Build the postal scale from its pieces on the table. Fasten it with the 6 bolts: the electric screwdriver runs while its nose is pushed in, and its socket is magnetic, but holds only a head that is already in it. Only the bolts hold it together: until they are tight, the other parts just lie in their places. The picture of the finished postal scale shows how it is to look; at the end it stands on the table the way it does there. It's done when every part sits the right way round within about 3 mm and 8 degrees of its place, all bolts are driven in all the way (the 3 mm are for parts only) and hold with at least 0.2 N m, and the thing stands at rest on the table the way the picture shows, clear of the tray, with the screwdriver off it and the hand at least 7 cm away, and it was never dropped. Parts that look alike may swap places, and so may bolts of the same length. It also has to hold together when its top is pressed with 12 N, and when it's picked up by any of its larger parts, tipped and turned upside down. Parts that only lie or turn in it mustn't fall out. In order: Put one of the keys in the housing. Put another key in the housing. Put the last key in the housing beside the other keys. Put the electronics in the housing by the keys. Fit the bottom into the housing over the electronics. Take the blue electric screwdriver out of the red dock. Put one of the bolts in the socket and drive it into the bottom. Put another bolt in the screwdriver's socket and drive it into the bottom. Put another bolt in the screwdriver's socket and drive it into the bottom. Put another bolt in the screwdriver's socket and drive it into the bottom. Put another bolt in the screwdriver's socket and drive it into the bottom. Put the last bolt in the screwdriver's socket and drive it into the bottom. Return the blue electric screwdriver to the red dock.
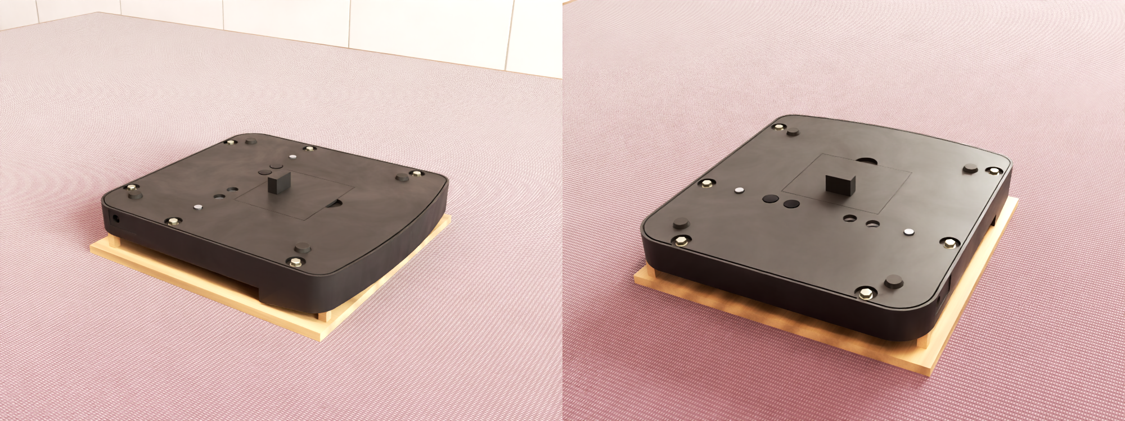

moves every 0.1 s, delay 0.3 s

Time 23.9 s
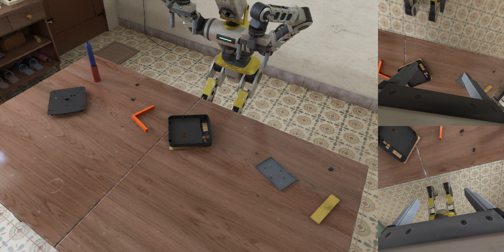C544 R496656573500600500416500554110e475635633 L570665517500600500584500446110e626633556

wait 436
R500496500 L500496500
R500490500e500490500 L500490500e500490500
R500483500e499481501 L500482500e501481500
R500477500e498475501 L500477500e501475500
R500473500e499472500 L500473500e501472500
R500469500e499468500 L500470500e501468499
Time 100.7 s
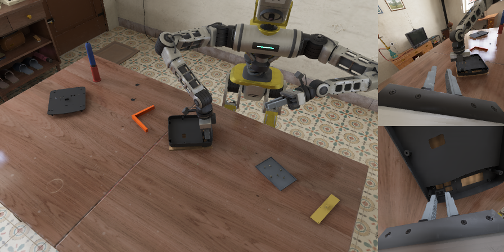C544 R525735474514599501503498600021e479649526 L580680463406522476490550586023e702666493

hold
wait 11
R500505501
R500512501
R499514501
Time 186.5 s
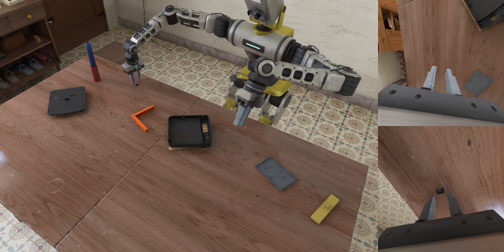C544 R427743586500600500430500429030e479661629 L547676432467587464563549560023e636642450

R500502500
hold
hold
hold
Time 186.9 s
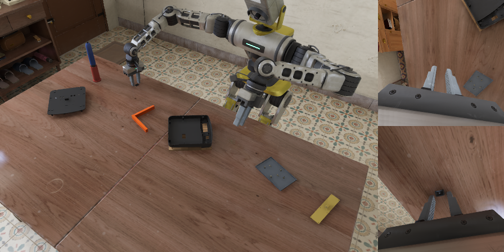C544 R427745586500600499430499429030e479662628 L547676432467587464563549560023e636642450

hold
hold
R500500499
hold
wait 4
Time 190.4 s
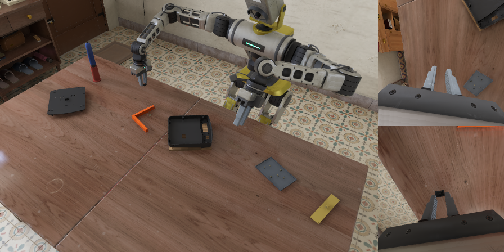C544 R445733566502600500439501420021e478657626 L547676432467587463563549560023e636642450

R533491462500493498500
R532490462499493498500
R533491463499493498500
R534493464500493498500
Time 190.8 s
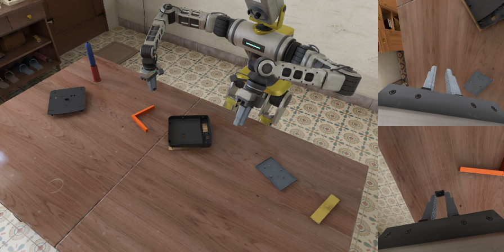C544 R460728550504600500449502414021e475654616 L547676432467587464563549560023e636642450

R534496464500492499500e497492465
R534499463499492499500
R533501462499493498500
R533504461499493498500
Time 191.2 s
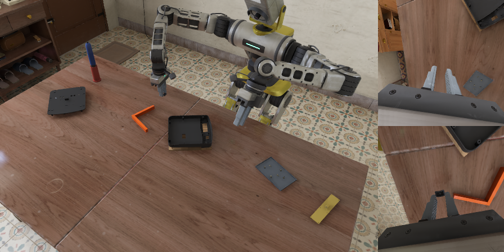C544 R475725534507600501459503409021e473651601 L547676432467587464563549560023e636642450

R533507462499493498500
R534508463499493498500
R534508462499493498500e511503457
R534507460499493499500
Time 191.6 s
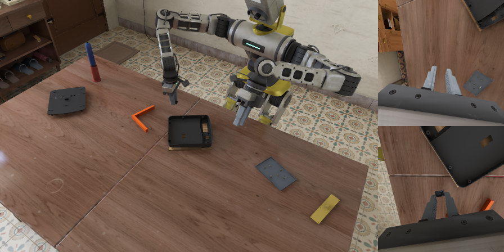C544 R489726517509600501470503405021e474651583 L547676432467587463563549560023e636642450

R533506459499492499500
R532508459498492498500
R531508461498493498500
R531507464499494499500
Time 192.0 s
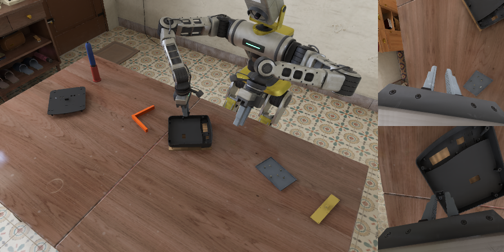C544 R504729500511599501480503402021e480654563 L547676432467587463563549560023e636642450

R529506468499494499500
R521506478499496499500
R511505488499498500500
R504502495499499500500
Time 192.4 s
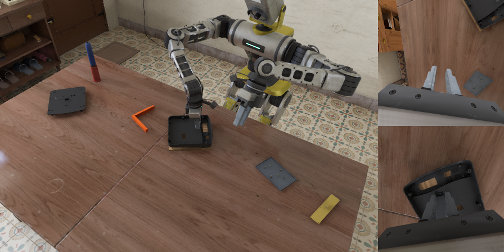C544 R520732482514599501492502400021e491659547 L547676432467587464563549560023e636642450

hold
hold
hold
R500500500
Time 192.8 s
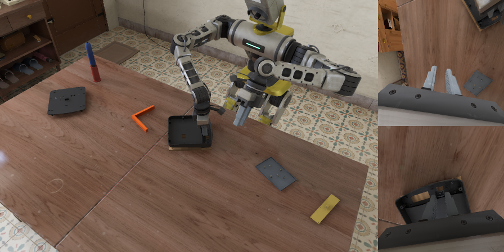C544 R523734478514599501494502400021e493660544 L547676432467587464563549560023e636642450

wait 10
R500501500
R500507500
R501513501
R501514501
R501512501
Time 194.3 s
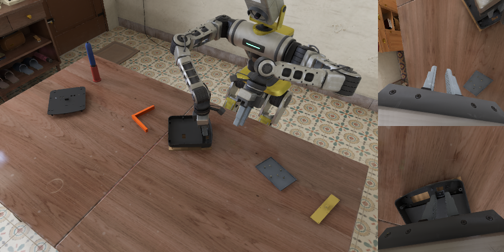C544 R523736479514599501494502400021e494661544 L547676432467587464563549560023e636642450

R500511501
R500509500
R500506500
R501504500
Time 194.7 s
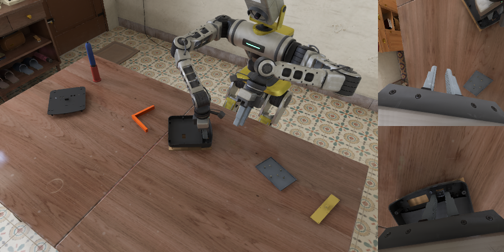C544 R523741479514599501494502400021e494664544 L547676432467587464563549560023e636642450

hold
R500501500
hold
hold
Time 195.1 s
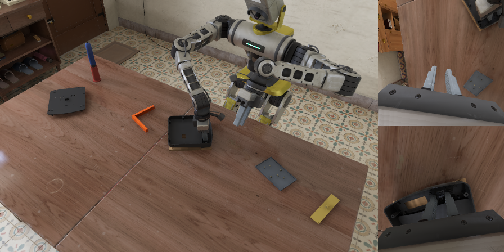C544 R523742479514599500494501400021e494665544 L547676432467587464563549560023e636642450

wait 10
R500501500500500501500
R500501500500500502500
R499500501501500502500
hold
R500501500500500501500
hold
hold
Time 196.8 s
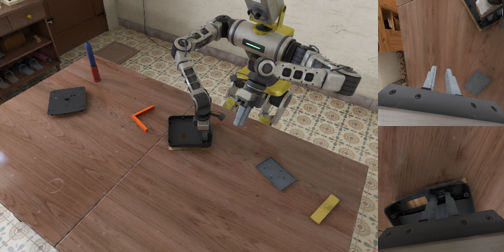C544 R523742479512599501494502400021e495664543 L547676432467587464563549560023e636642450

hold
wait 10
R500501500500500500505
hold
R500497500500500500497
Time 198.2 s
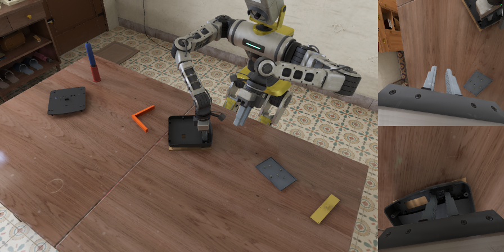C544 R523742479511599501494501400022e495664543 L547676432467587464563549560023e636642450

R500491501
R500486501
R500486500
R500490499
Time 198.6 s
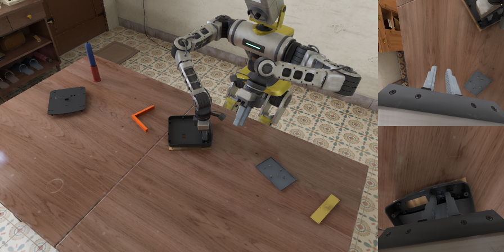C544 R523741479511599501494501400023e494663544 L547676432467587464563549560023e636642450

R500495500
hold
R500500500
hold
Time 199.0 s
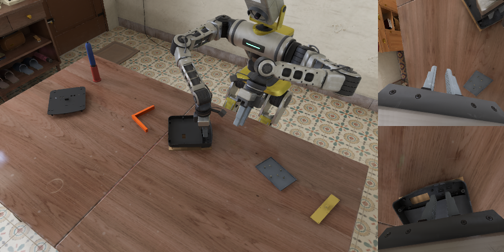C544 R523736479511599500494501400023e494661544 L547676432467587464563549560023e636642450

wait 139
R500498500 L502502499501499500500
R499493500 L508506496503496501500
R497489505 L516512492505493502500
R493489514 L526518489508489502500
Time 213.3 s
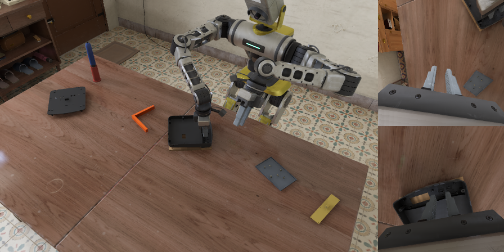C544 R523736479511599501494501400023e494661544 L547676432467587464563549561023e636642450

R488489523500499501500 L533522486510486502504
R485489529 L537525483512485502500
R483488532500499502500 L538527481512484502497
R482489532e483485529 L538527479511483502500
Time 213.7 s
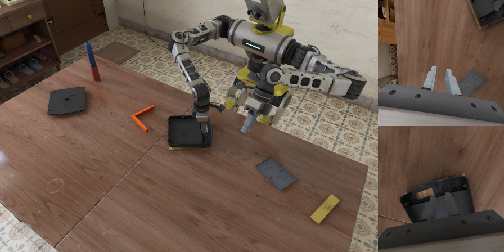C544 R519731487510599500495501400023e489657549 L560685426470590470548542577027e645647451

R481490532501499501500 L539526479511483501500
R480490532501499501500 L541525480511483500500
R480491533500499502500 L541526482511483500500
R480492534500499502500 L540527483510483500500
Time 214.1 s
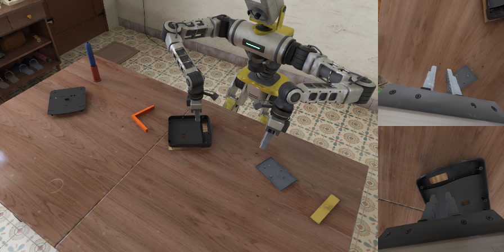C544 R512727499508600500496501400023e481651563 L575695418473594478528530591024e657654454

R480494534501499501500 L539527484510482500504
R481496534501499501500 L538526484510482499500
R482498534500499502500 L538525483510483498500
R482498535500499502500 L539526482509483498497
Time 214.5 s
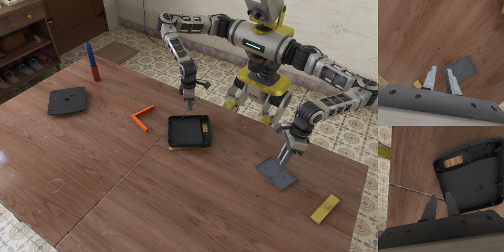C544 R503723514506600500497500400023e475648578 L593707411478597487503514599026e665658457

R482499535501499501500 L540526482509482498500
R482501535501499501500 L539525482509482497500
R483504534500499502500e502502538 L537525482509482497500
R482504534500499502500 L536526482508482496500e490502494
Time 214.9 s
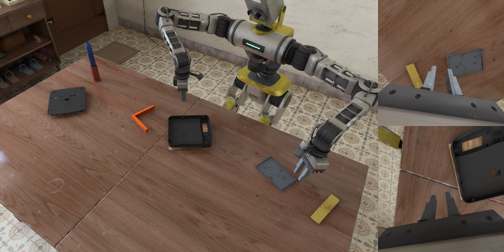C544 R495722531504600500499500400023e473649596 L612720402483599497473498596025e668661459

R483503533e505507537 L536525482508482496500
R484504530501499501500 L535523482507483496500
R487505525501499502500 L532521484506486496500
R491502517 L523514488504490497500
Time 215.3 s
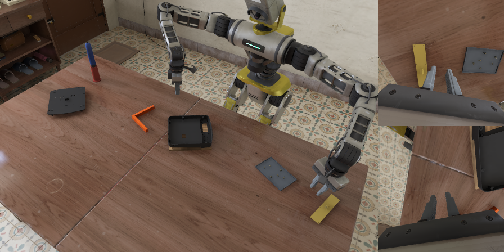C544 R488723544502600500500500400023e474650613 L626729395487599506450489586025e664662456

R495501511 L513508493502493497500
R497500505500500500500 L506503497
R499500501
hold
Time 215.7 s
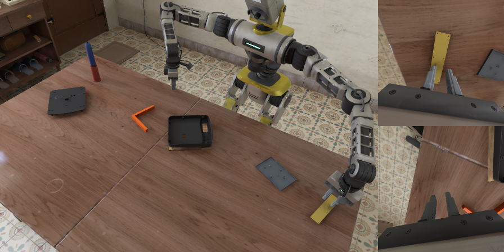C544 R484725552500600500501500400023e477654622 L636736390491599511436486576025e656666453

hold
hold
hold
hold
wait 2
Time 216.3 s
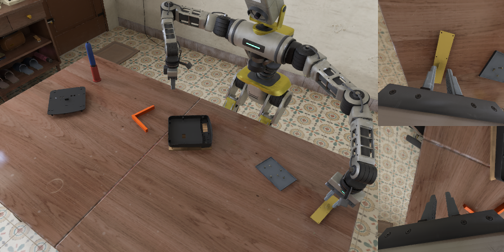C544 R483725552500600500501500400023e477654622 L637736390491599511436486575025e656666453

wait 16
L500505500
L500510500
L500512501
L499511501
L498510501
L499508500
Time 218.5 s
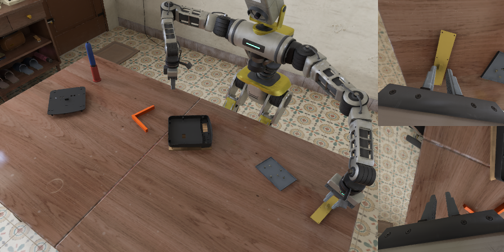C544 R483725552500600500501500400023e477654622 L637740390491599511435486575025e656667453

hold
L500501500
L500500500500500500475
hold
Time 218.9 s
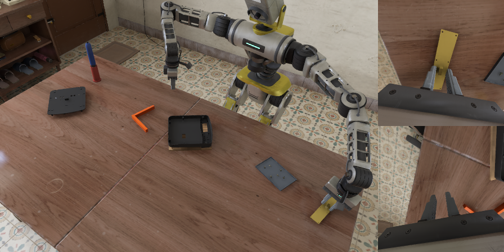C544 R483725552500600500501500400023e477654622 L637743390491599511436486575025e655669453

hold
hold
hold
hold
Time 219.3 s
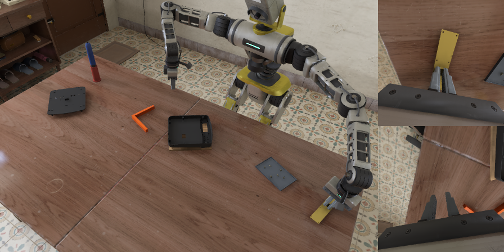C544 R483725552500600500501500400023e477654622 L636743390491599511436486575007e655669453

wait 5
L500499500
L500491500
L499482501
L492476507500498500500e513485504
L482476514500496500500
L472482523500494499500
L465488531500492498500
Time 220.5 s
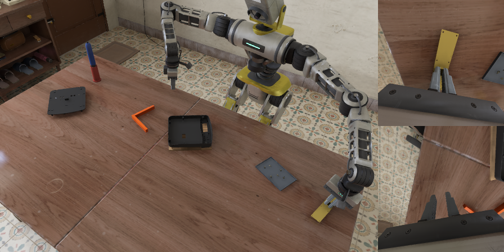C544 R483725552500600500501500400023e477653622 L636738391491599511435486575007e658665454

L463490534500491499500
L464490534501491499500
L464491534501491499500
L463491534500492499500
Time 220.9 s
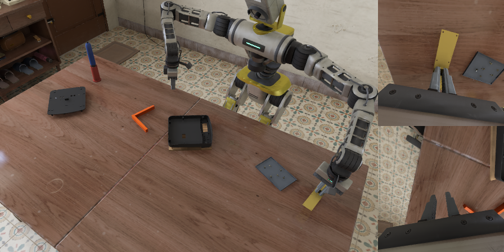C544 R483725552500600500501500400023e477653622 L621730404492599508427489567007e666662457

L464489534500492499500
L464488534500491499500
L464489533500491499500e488493494
Re500501500 L463492534500491499500
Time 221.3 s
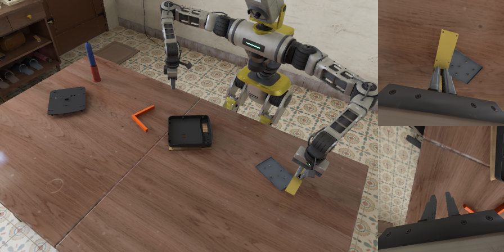C544 R483725552500600500501500400023e477653622 L607726417493599508419490558007e666661457

L462494535500491499500e480494491
L462496535500491498500
L461497533500491499500
L461500532500491499500
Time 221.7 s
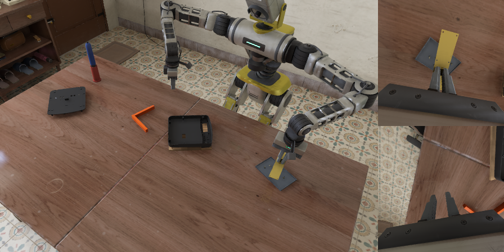C544 R483725552500600500501500400023e477653622 L591722431494600506412492547007e660659454

L461501532500491499500e464494491
Re501502500 L461502533500492499500
L462503532499491499500
L462506532499491499500
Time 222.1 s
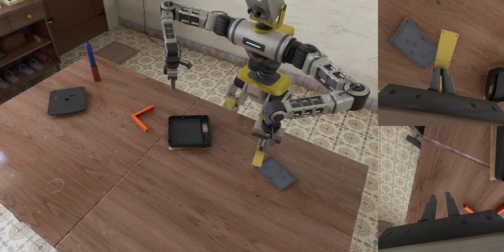C544 R483725552500600500501500400023e477654622 L574721446496600505406494535007e645657449

L461509532500491499500
L460508532500491500500
L461508534499491500500
L463508536499492499500
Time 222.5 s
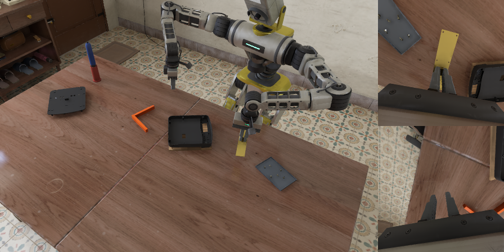C544 R483725552500600500501500400023e477653622 L557723460498600503403497522007e626656448

L464508536499492499500
L465508534499491500500
L466507532500491500500
L468506530500493500500
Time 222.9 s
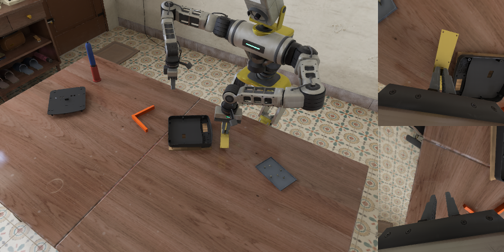C544 R483725552500600500501500400023e477653622 L540727475499600502400499509007e605658452

L477506521499495500500
L487507510
L495506503500499500500
hold
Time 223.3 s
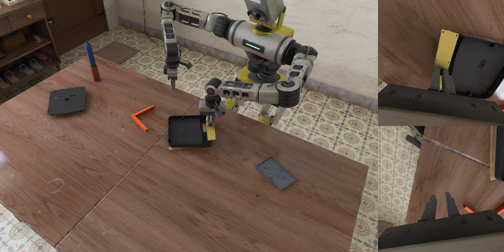C544 R483725552500600500501500400023e477653622 L526730489499600500400499498007e589660459

hold
hold
hold
hold
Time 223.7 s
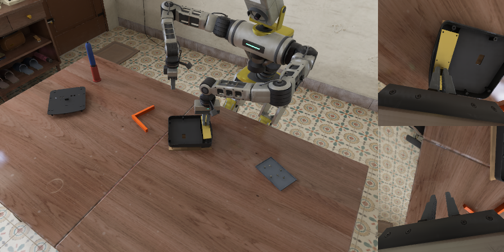C544 R483725552500600500501500400023e477653622 L524732490500600500400500496007e587661460

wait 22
L500502500
L499507500498500500500
L498512500497500500500e494501504
L499515501497500500500
L500513501
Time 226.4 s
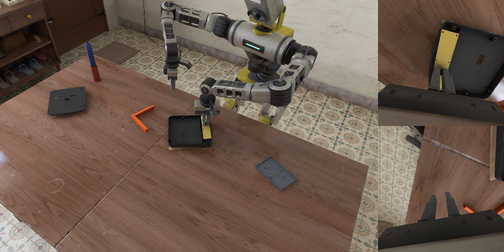C544 R483725552500600500501500400023e477653622 L523734490500600498400500496007e587662460

L501507501
L501502500
L500501499
hold
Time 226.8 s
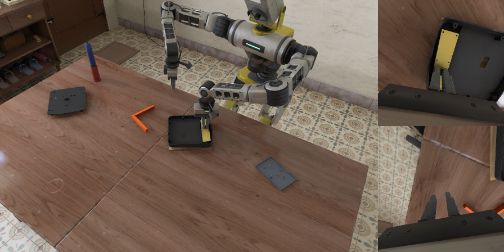C544 R483725552500600500501500400023e477653622 L523738491500600496400499496007e585663461

L501501499
hold
L500500500
L499500500
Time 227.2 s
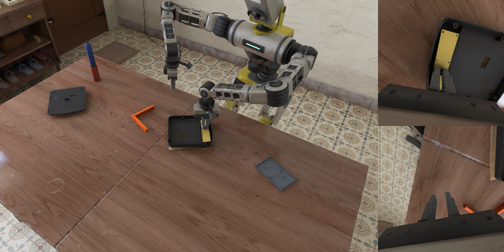C544 R483725552500600500501500400023e477653622 L523738490500600497400499496007e586663461

L500500499
hold
L500501500
hold
